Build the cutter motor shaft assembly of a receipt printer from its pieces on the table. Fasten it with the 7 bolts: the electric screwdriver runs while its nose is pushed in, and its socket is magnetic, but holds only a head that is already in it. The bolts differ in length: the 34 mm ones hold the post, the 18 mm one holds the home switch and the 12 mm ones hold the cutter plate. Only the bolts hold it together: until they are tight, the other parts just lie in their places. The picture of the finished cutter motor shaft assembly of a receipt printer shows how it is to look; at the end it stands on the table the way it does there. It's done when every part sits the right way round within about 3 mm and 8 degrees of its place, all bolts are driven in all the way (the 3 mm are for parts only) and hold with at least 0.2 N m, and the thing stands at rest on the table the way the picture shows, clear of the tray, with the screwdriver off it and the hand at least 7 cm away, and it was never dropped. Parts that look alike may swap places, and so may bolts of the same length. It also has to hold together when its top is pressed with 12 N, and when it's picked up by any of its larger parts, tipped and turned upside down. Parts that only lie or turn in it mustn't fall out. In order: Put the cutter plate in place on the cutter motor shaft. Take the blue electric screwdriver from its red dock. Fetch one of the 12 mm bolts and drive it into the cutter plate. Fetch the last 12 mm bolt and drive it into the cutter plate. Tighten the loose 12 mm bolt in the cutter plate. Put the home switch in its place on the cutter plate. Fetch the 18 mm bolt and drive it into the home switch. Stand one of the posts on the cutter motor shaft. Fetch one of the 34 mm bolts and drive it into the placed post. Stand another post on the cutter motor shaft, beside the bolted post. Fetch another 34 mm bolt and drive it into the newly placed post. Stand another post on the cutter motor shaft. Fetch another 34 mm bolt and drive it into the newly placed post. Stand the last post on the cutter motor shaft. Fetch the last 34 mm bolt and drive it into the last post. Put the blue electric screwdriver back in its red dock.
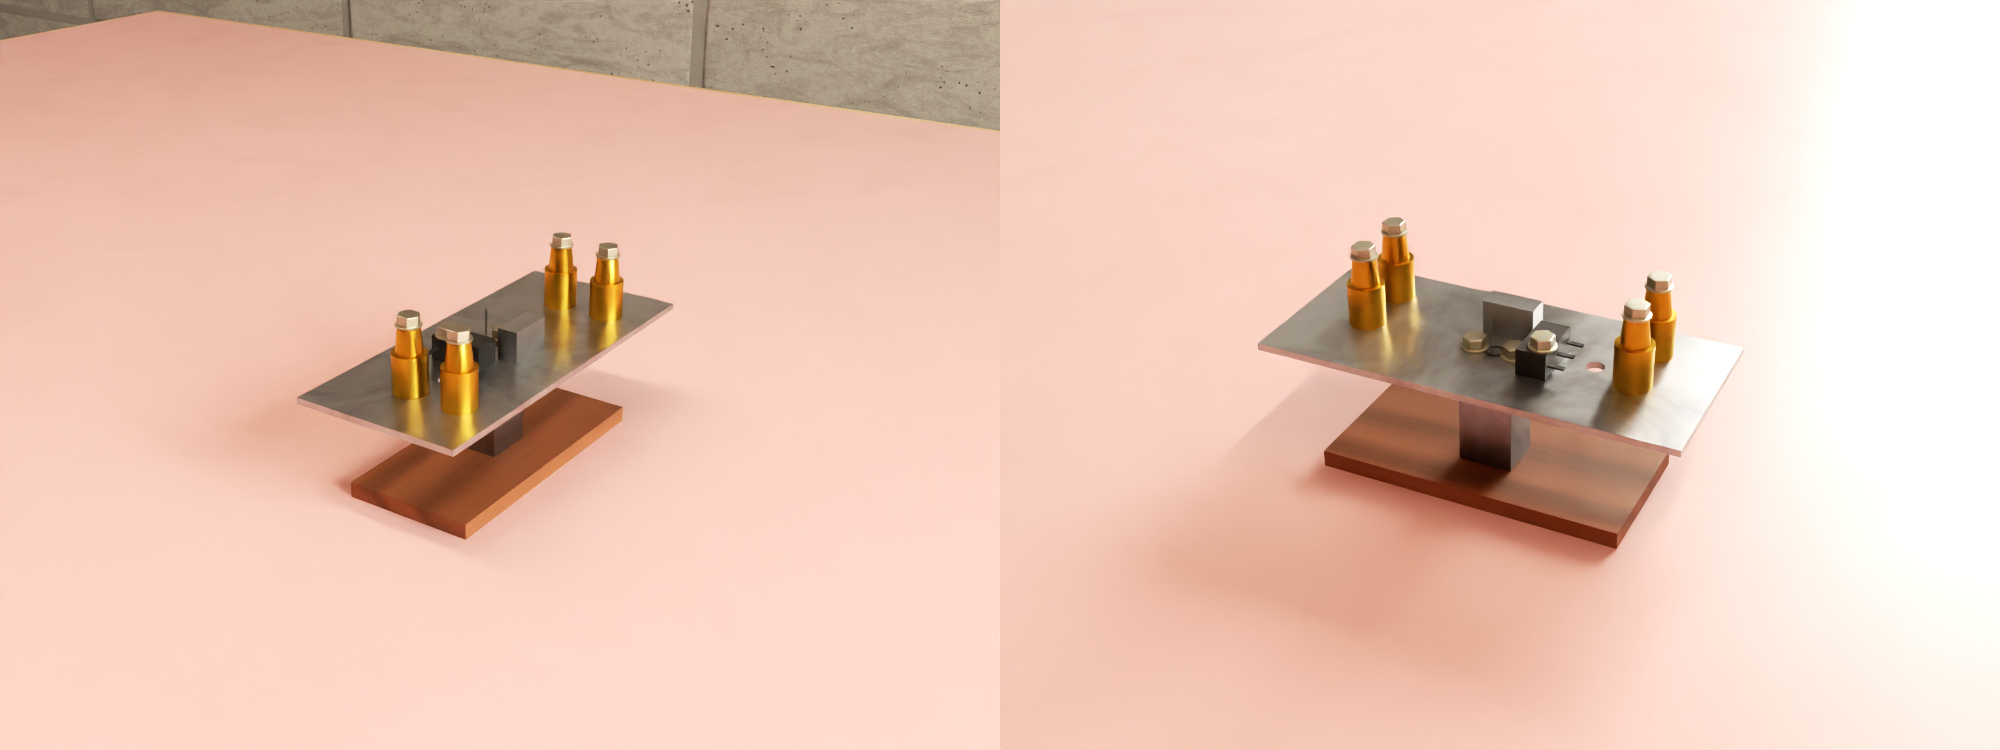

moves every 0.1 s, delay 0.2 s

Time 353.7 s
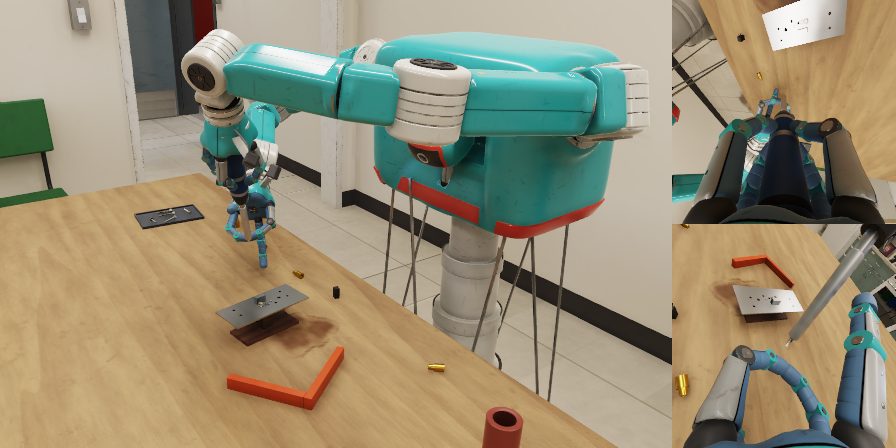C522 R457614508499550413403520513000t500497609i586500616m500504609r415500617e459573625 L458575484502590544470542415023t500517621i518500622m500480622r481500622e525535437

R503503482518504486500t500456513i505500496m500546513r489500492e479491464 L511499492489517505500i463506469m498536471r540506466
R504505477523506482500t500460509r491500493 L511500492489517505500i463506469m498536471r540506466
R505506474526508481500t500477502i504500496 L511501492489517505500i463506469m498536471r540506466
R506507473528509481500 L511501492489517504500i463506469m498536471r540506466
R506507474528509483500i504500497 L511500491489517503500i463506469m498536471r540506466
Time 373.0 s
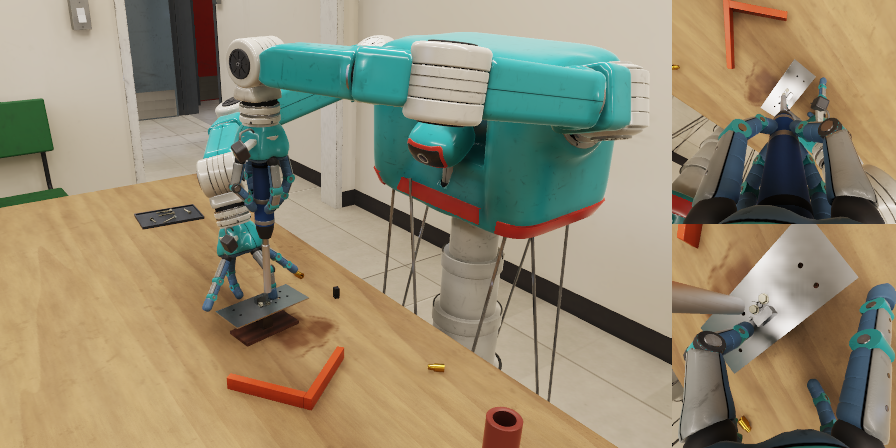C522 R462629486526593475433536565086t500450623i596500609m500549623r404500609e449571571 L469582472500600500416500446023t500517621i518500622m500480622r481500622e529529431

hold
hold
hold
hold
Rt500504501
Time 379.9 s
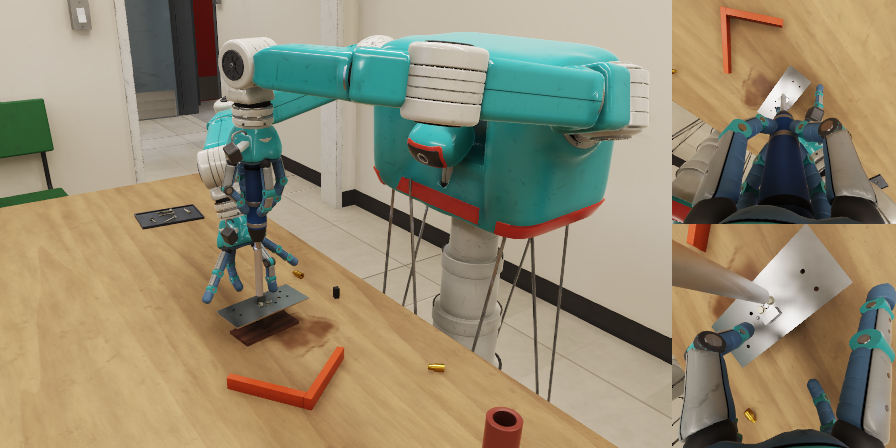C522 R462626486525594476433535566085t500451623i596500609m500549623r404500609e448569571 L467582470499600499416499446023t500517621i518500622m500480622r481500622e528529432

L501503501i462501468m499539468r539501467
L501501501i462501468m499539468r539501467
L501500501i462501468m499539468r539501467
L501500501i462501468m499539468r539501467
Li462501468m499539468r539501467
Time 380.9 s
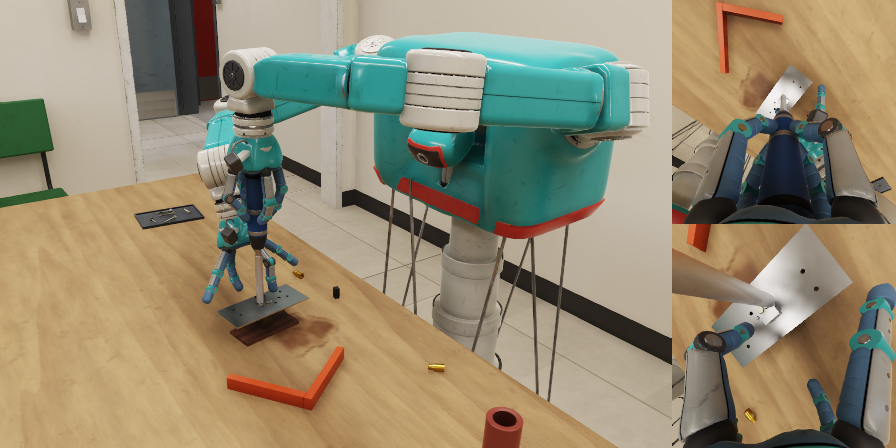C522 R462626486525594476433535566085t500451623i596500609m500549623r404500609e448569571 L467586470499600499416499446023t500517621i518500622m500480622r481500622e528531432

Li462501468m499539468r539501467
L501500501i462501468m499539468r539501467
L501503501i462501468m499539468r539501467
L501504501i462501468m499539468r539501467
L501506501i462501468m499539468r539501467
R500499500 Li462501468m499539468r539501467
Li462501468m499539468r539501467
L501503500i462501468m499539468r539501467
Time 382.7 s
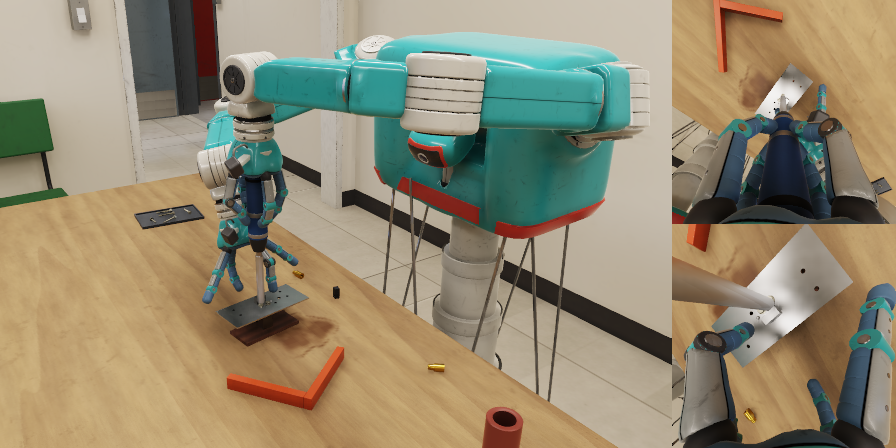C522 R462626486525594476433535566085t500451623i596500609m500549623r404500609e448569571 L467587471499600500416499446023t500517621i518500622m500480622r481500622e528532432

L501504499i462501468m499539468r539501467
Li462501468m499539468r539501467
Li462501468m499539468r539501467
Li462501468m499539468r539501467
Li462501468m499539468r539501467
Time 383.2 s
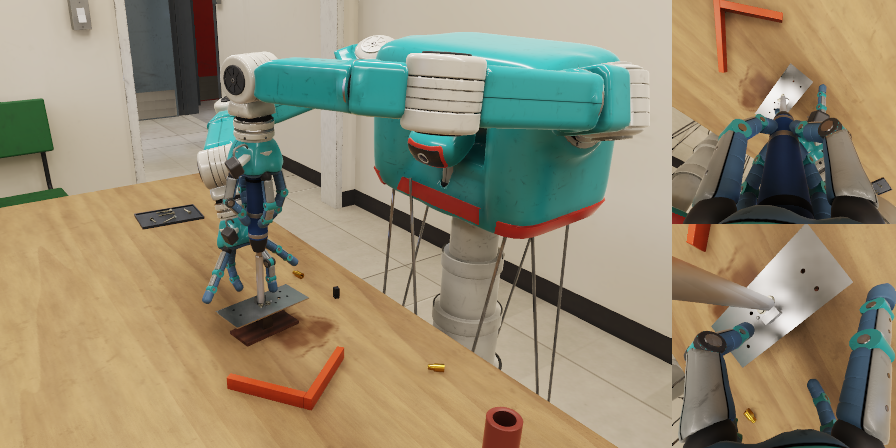C522 R462626486525594476433535566085t500451623i596500609m500549623r404500609e448569571 L467587471499600500416499446023t500517621i518500622m500480622r481500622e528532431

L501505500t500473481i462501468m499539468r539501467
Li462501468m499539468r539501467
L501504500i462501468m499539468r539501467
Lt500473480m500540467
hold
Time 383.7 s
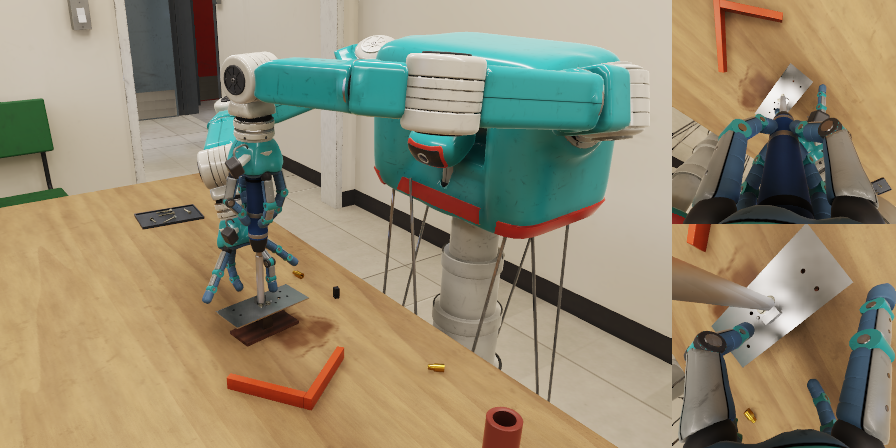C522 R462626486525594476433535566085t500451623i596500609m500549623r404500609e448569571 L467587471499600500416499445023t500517621i518500622m500480622r481500622e528532431

hold
hold
hold
hold
hold
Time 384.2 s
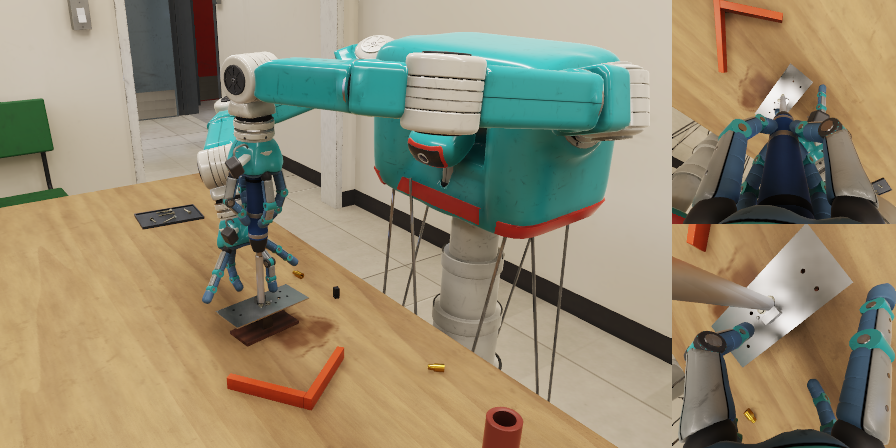C522 R462626486525594476433535566085t500451623i596500609m500549623r404500609e448569571 L467587471499600500416499445024t500517621i518500622m500480622r481500622e528532431

hold
hold
hold
L501501499
L501498499
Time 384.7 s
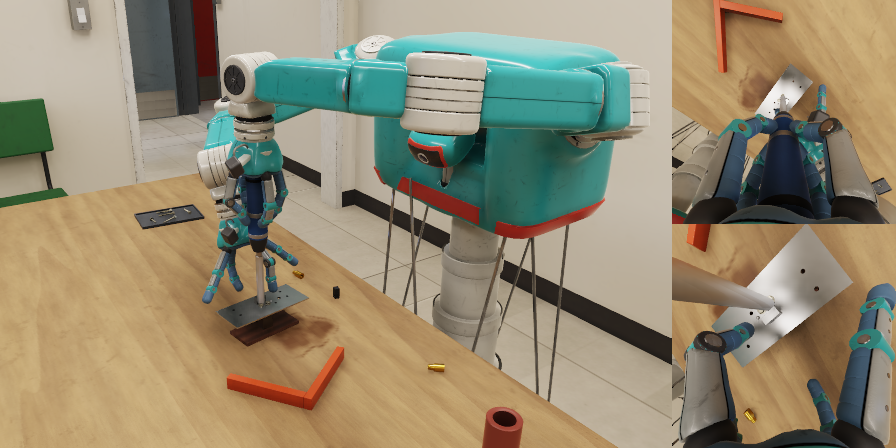C522 R462626486525594476433535566085t500451623i596500609m500549623r404500609e448569571 L467587471499600500416499445024t500517621i518500622m500480622r481500622e528532432

L501496499
L501495500
L502495500
L502494500t500472480
hold
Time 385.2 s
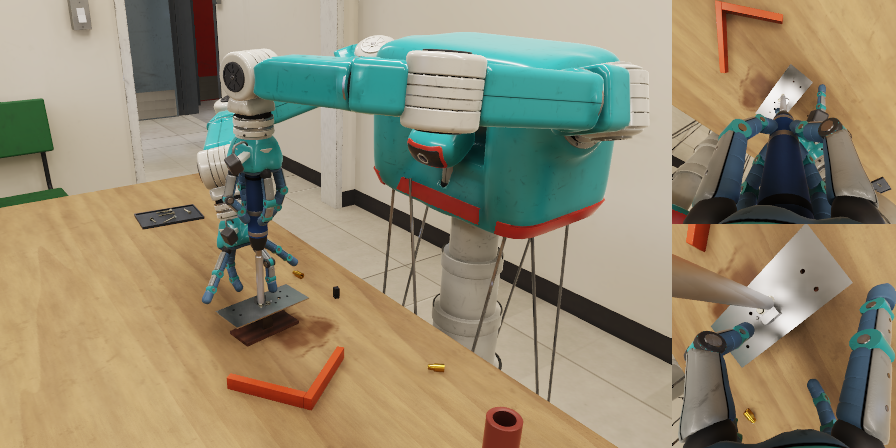C522 R462626486525594476433535566085t500451623i596500609m500549623r404500609e448569571 L467586470499600500416499446024t500517621i518500622m500480622r481500622e528531431

hold
L500498501
hold
hold
L501498500
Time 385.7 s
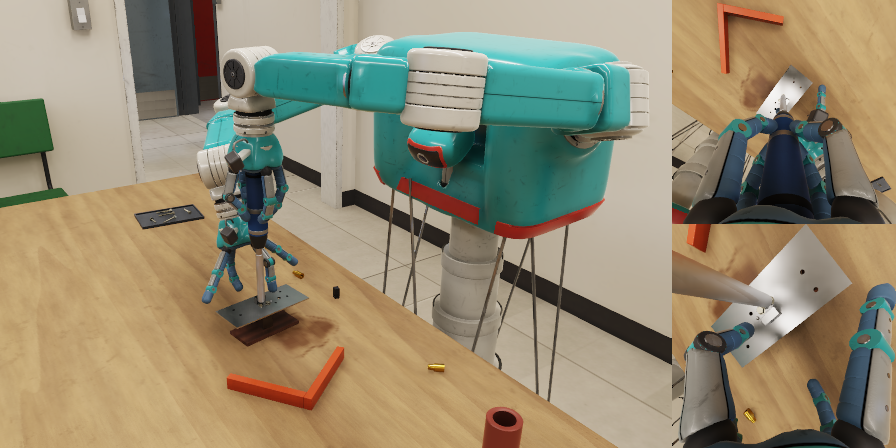C522 R462626486525594476433535566085t500451623i596500609m500549623r404500609e448569571 L467585470499600499416499446024t500517621i518500622m500480622r481500622e528531431

hold
L501499500
L501502501
L501504501
L501504501
L501506500
hold
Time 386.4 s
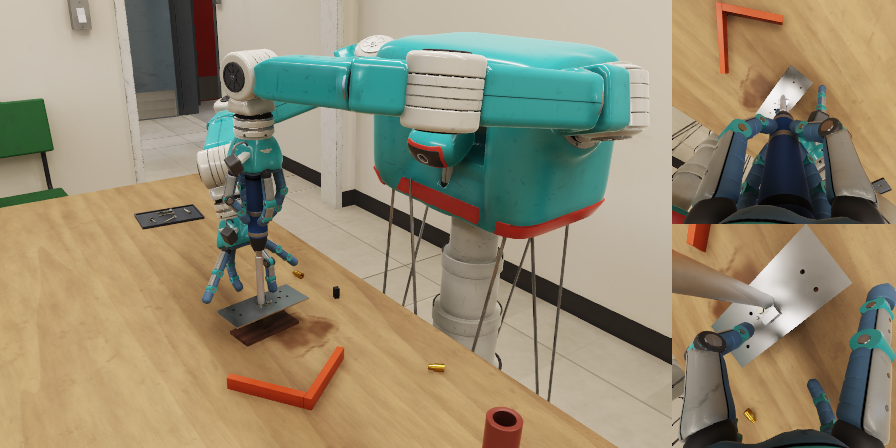C522 R462626486525594476433535566085t500451623i596500609m500549623r404500609e448569571 L467586470499600499416499446024t500517621i518500622m500480622r481500622e528531431

hold
L501503501
L501504501
hold
L502503501
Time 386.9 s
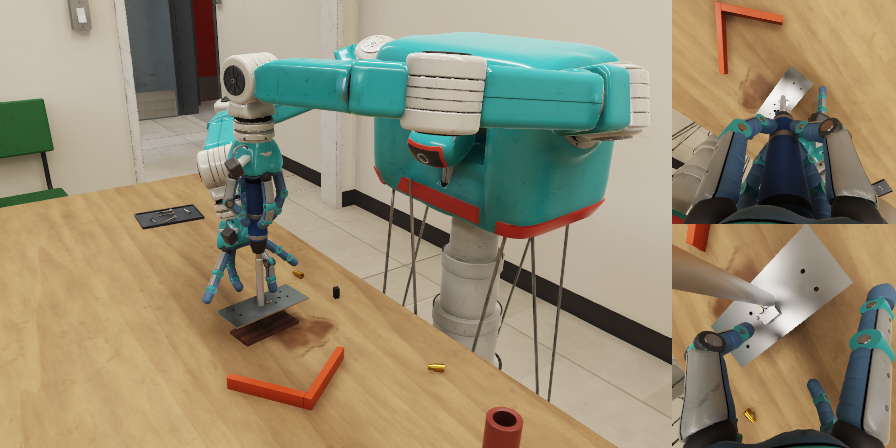C522 R462626486525594476433535566085t500451623i596500609m500549623r404500609e448569571 L467588470499600499416499446024t500517621i518500622m500480622r481500622e528532431

hold
L501503501
L501504501
hold
hold
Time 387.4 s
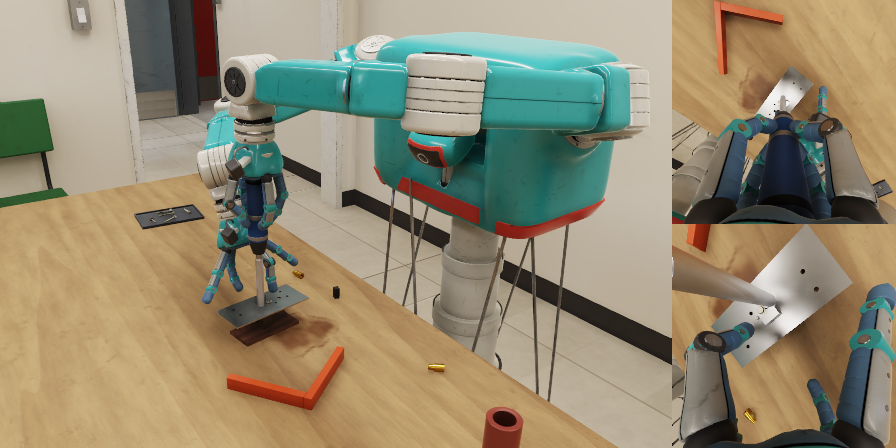C522 R462626486525594476433535566085t500451623i596500609m500549623r404500609e448569571 L467588470499600499416498445024t500517621i518500622m500480622r481500622e528532431

L501503501
L501504501
hold
hold
hold
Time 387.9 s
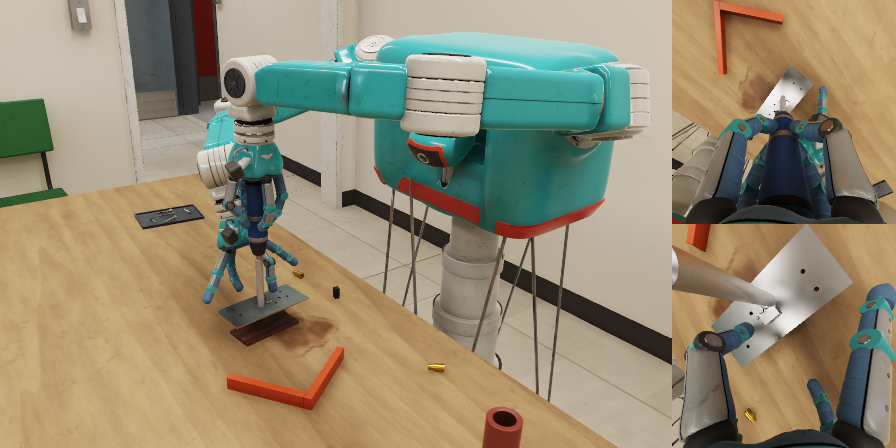C522 R462626486525594476433535566085t500451623i596500609m500549623r404500609e448569571 L467589470499600499416498445024t500517621i518500622m500480622r481500622e528532431

L501504501
hold
Lr538500468
hold
hold
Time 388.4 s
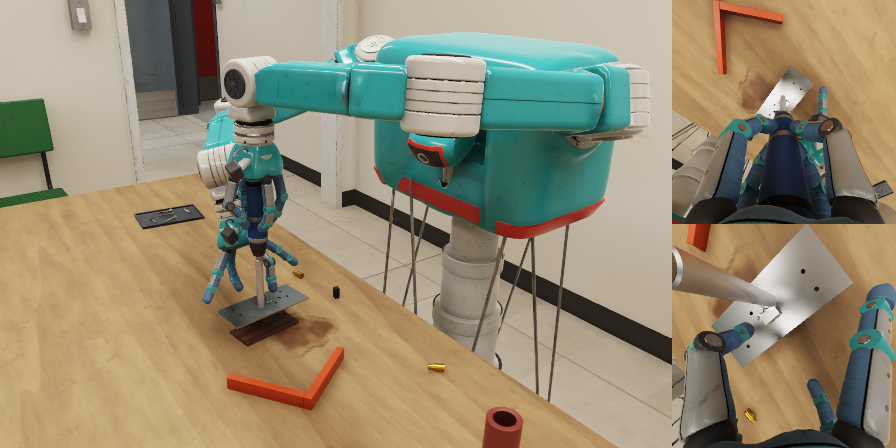C522 R462626486525594476433535566085t500451623i596500609m500549623r404500609e448569571 L467589470499600499416498445024t500517621i518500622m500480622r481500622e528532431

L502504501
hold
hold
hold
hold
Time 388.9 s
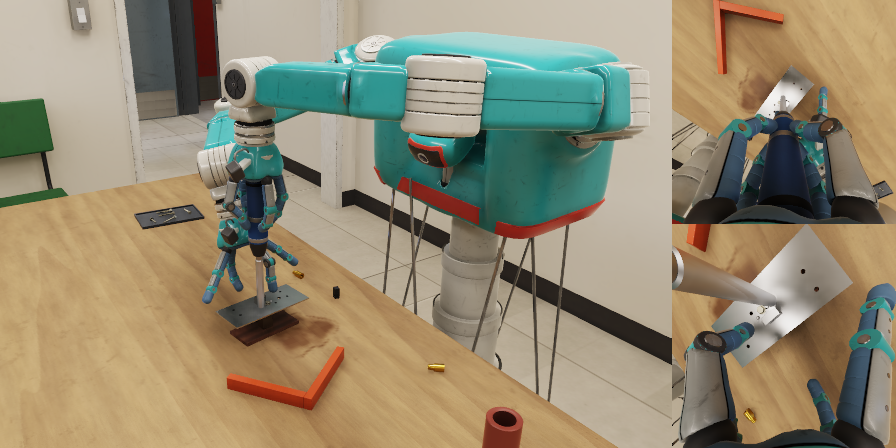C522 R462626486525594476433535566085t500451623i596500609m500549623r404500609e448569571 L467589470499600499416498445024t500517621i518500622m500480622r481500622e528532431

hold
L501502500
L501498500
L501496500
hold
L501502501
L501506501
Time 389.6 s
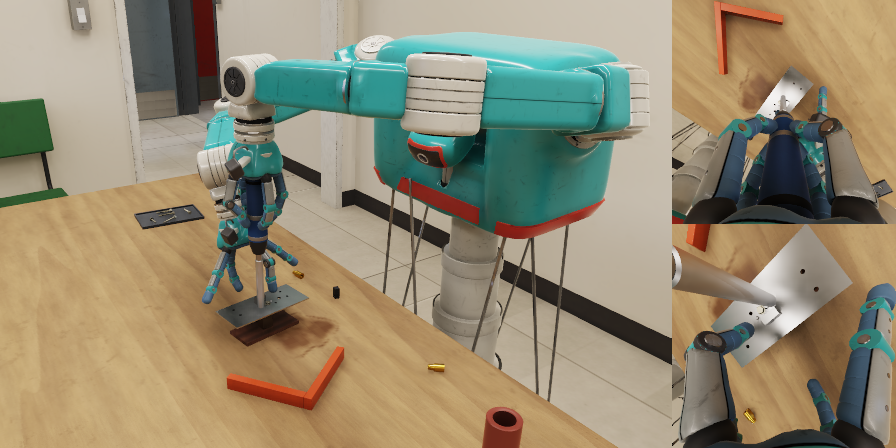C522 R462626486525594476433535566085t500451623i596500609m500549623r404500609e448569571 L467588470499600499416499446024t500517621i518500622m500480622r481500622e528532431

L501508501
L501507501
L502504501
L502501500
L501499500
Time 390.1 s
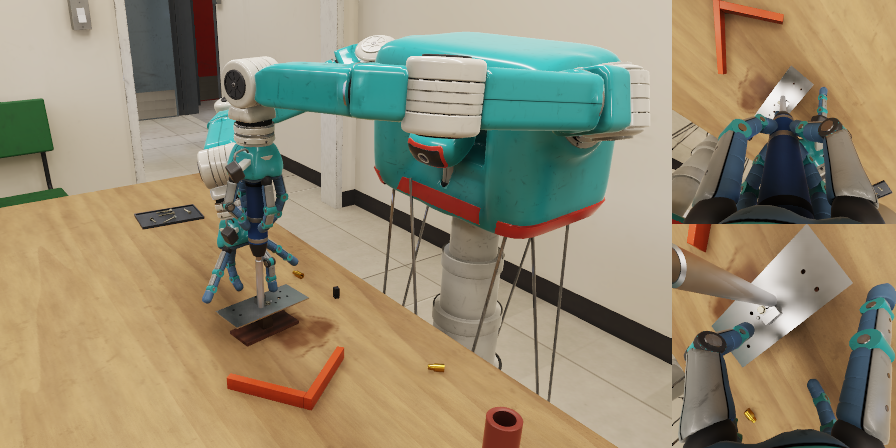C522 R462626486525594476433535566085t500451623i596500609m500549623r404500609e448569571 L467589470499600499416498445024t500517621i518500622m500480622r481500622e528533431

hold
hold
hold
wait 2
R500500501
R500504501
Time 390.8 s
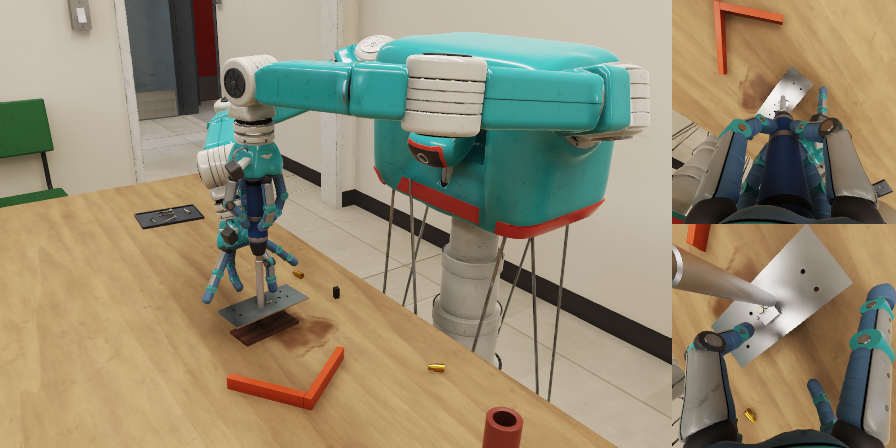C522 R462626486525594476433535566085t500451623i596500609m500549623r404500609e448569571 L467588470499600499416499445024t500517621i518500622m500480622r481500622e528532431

R500507501
R500507500
R500505500499500500500 L502498501
R501503500 L501491501i462501468
R501502501500500500500 L501486501i462501468
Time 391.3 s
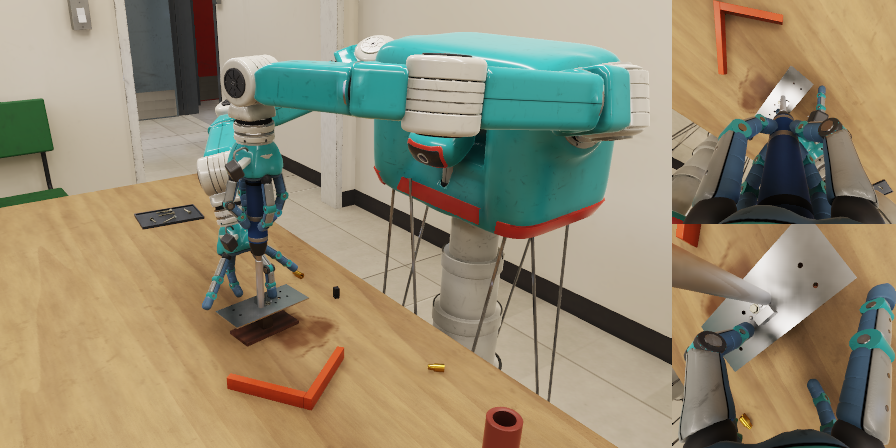C522 R462629486525594476433535566086t500450623i596500609m500549623r404500609e449571571 L467588470499600499416499446024t500517621i518500622m500480622r481500622e528532431

L501482501i462501468
Rt500501501 L501486501i462501468
Li462501468
Li462501468
R502502500 Li462501468
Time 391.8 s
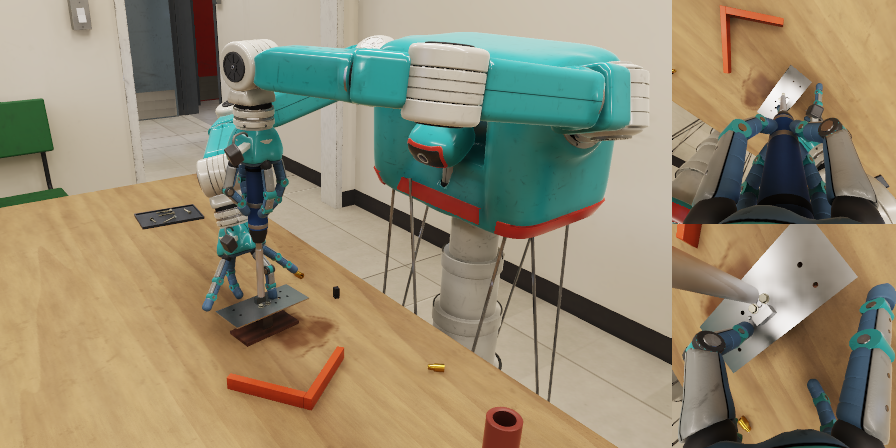C522 R462629486526593475433536565086t500450623i596500609m500549623r404500609e449572571 L467583470499600499416499446024t500517621i518500622m500480622r481500622e528529431

Li462501468
Li462501468
L501498500i462501468
Li462501468
Rt500501500 Li462501468
Li462501468
Li462501468
Li462501468
Li462501468
Rt500502501 Li462501468r539501468
Li462501468r539501468
Li462501468r539501468
R501502501 Li462501468r539501467
Li462501468r539501467
Li462501468r539501467
Li462501468r539501467
Li462501468r539501467
Rt500502500 Li462501468r539501467
Li462501468r539501467
Li462501468r539501467
Li462501468r539501467
Li462501468r539501467
Li462501468r539501467
Li462501468r539501467
Li462501468r539501467
Li462501468r539501467
Li462501468r539501467
R501501501 Li462501468r539501467
R501498501 Li462501468r539501467
R501493501 Li462501468r539501467
R501487501t500502500 Li462501468r539501467
R500483501t500501500 Li462501468r539501467
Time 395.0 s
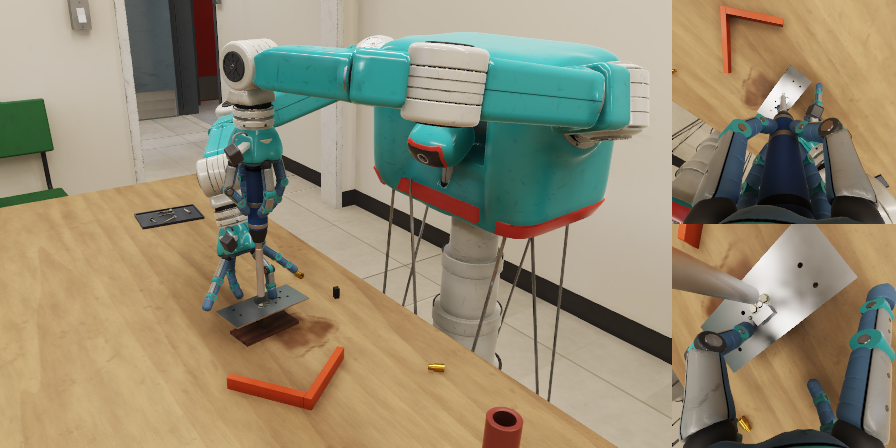C522 R462629486526593475433536565086t500450623i596500609m500549623r404500609e449572571 L467583470499600499416499446024t500517621i518500622m500480622r481500622e528529431

R500488501t500499500 Li462501468r539501467
Li462501468r539501467
R501498500 Li462501468r539501467
Rt500499500 Li462501468r539501467
Li462501468r539501467
Li462501468r539501467
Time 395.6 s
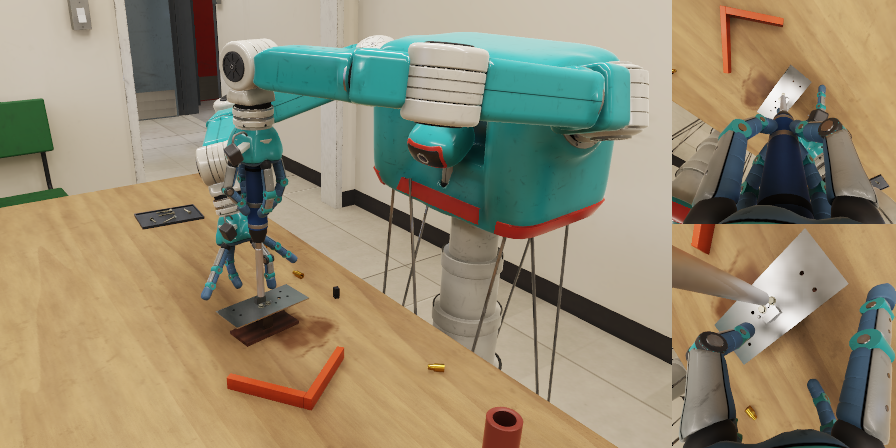C522 R462624486525594475433535565085t500451623i596500609m500549623r404500609e448569571 L467583470499600499416499446024t500517621i518500622m500480622r481500622e528529431

Rt500498500m500501500 Li462501468r539501467
Rt500493501m500507501 Li462501468r539501467
Rt500485501m500515501 Li462501468r539501467
Rt500482500m500520500 Li462501468r539501467
Rt500484499m500517499 Li462501468r539501467
Rt500490499 Li462501468r539501467
Li462501468r539501467
Li462501468r539501467
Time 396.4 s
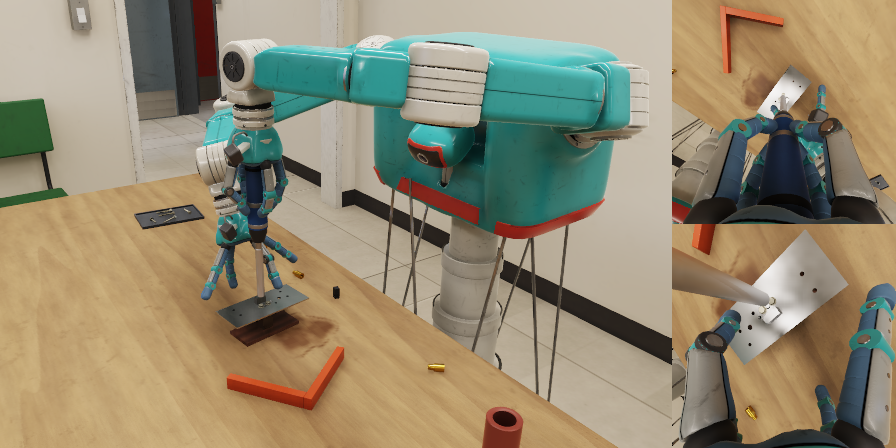C522 R462624486525594475433535565123t500432624i596500609m500568624r404500609e448569571 L467583470499600499416499446024t500517621i518500622m500480622r481500622e529529431

Li462501468r539501467
Li462501468r539501467
Li462501468r539501467
Li462501468r539501467
Li462501468r539501467
Li462501468r539501467
R501497501t500506500m500493500 L503497499i462501468r539501467
R503492502500497501500t500512500m500487500 L508495493i462501468r539501467
R506488503499493503500m500488500 L515492484i462501468r539501467
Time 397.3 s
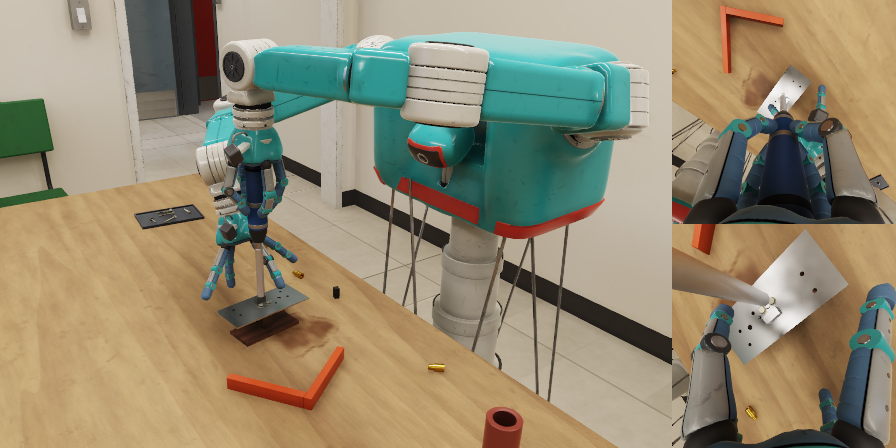C522 R462624486525594475433535565126t500427623i596500609m500572623r404500609e448569571 L467583470499600499416499446024t500517621i518500622m500480622r481500622e528529431

R513489504498485506500t500510500m500489500 L525488474i462501468r539501467
R519492506498478508500t500507500m500488500 L532486467501500499500i462501468r539501467
R522495507498474509500t500506500m500488500e498492497 L535485464i462501468r539501467e533489465
R522496508498472510500t500505500m500488500 L535484463i462501468r539501467
R522497508498471509500t500506499m500488500 L536482463i462501468r539501467
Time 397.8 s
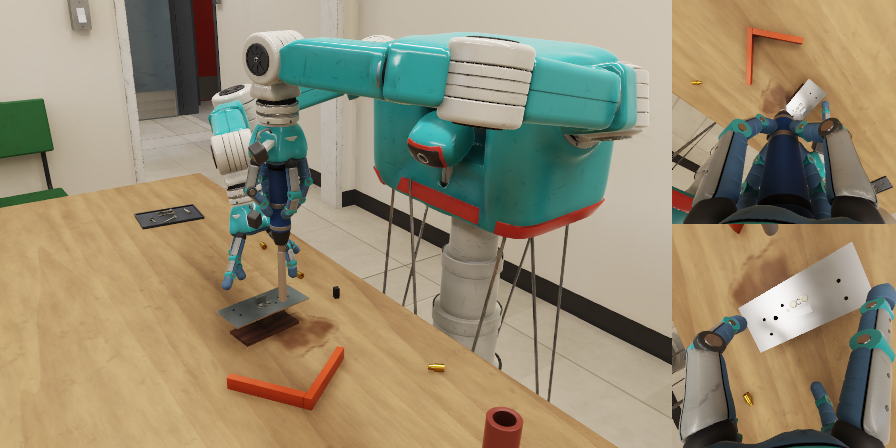C522 R468620488522595479415529544098t500443624i596500609m500554623r404500609e447567571 L478578457500600500416500445024t500517621i518500622m500480622r481500622e537527419

R523497507498470509500t500507499m500488500 L537482463i462501468r539501467
R524497507499470509500t500508500m500488500 L538482463i462501468r539501467
R523498507500471508500t500508500m500488500 L539483464i462501468r539501467
R523498508500471507500t500508500m500493500 L539485464500500499500i462501468r539501467
R523498509500470507500t500509500m500495500 L536486465i462501468r539501467
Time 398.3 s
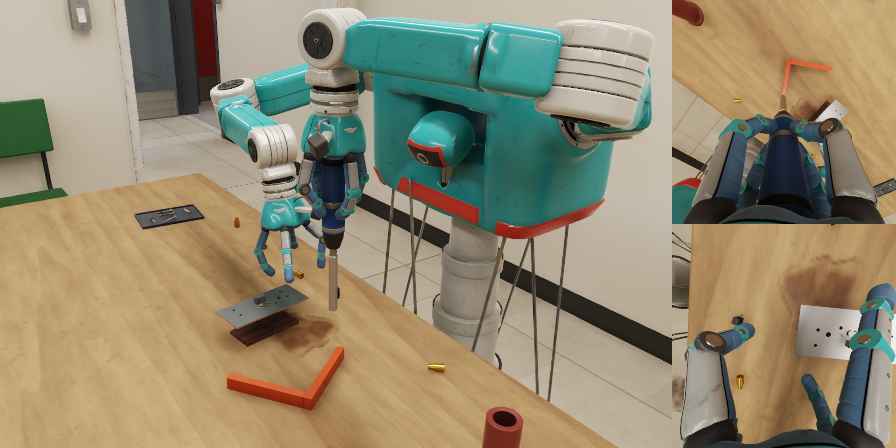C522 R479619492515598487401514491071t500452623i596500609m500537623r404500609e447563568 L498570436500600500416500446024t500517621i518500622m500480622r481500622e559522403

R523499508501470507500t500512500m500496500e502492486 L531486469i462501468m500539467r539501467
R523501508502470506500t500512500 L523488475i462501468r539501467
R523501508502470506500t500505499m500491498 L515491483i462501468r539501467
R522502507502471505500t500515495i498500502m500476490r503500503 L510493490i462501468r539501467
R521504507502472504500t500522490i495500504m500467482r505500504 Li462501468r539501467
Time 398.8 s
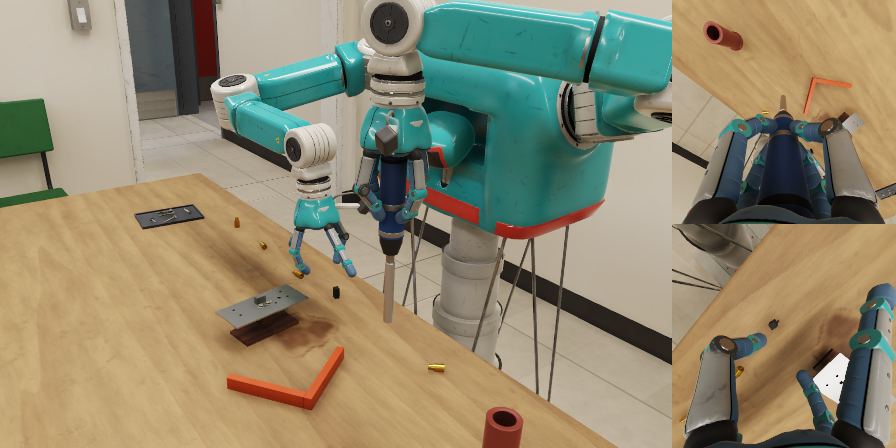C522 R491620497508600495421503438048t500468623i596500609m500530623r404500609e448560561 L514564419500600500416500446024t500517621i518500622m500480622r481500622e581520396

R519508507502474504500t500498501i496500503m500506502r502500501 Li462501468r539501467
R514513505502480503500t500493504i502500498r498500498 Li462501468r539501467
R510516503502487502500t500488506 Li462501468r539501467
R506513502501494501500 Li462501468r539501467
R502507501 Li462501468r539501467
